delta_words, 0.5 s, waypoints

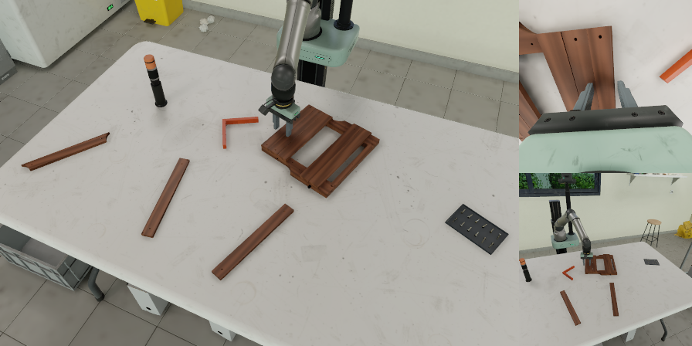R 49 1046 1055, 0 100 0, -75 0 67, 44. Base. Camera 1849, -2 77 63, 100 3 0

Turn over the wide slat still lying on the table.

R left 3 up 16 near 1 cw 1 tipright 1
